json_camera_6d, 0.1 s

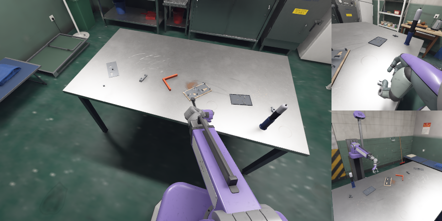R 246 22 1008, -1 9 100, 100 0 1, 10, tips 17 27 104, 18 68 105, 6 36 86, -8 32 78, -19 32 71. Base. Head 17 55. Camera 894, 0 -57 -82
{"arm": {"position": [0.246, 0.022, 1.008], "rotation": [0.002, -0.996, 0.091, 1.000, 0.003, 0.008], "gripper": 0.010, "thumb": [0.017, 0.027, 0.104], "index": [0.018, 0.068, 0.105], "middle": [0.006, 0.036, 0.086], "ring": [-0.008, 0.032, 0.078], "little": [-0.019, 0.032, 0.071]}, "base": [0.000, 0.000, 0.000], "head": [0.297, 0.960]}

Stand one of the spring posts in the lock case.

{"arm": {"position": [0.248, 0.041, 1.016], "rotation": [0.002, -0.996, 0.092, 1.000, 0.003, 0.010], "gripper": 0.010, "thumb": [0.017, 0.027, 0.104], "index": [0.018, 0.069, 0.105], "middle": [0.006, 0.036, 0.087], "ring": [-0.008, 0.032, 0.078], "little": [-0.018, 0.032, 0.071]}, "base": [0.000, 0.000, 0.000], "head": [0.297, 0.960]}
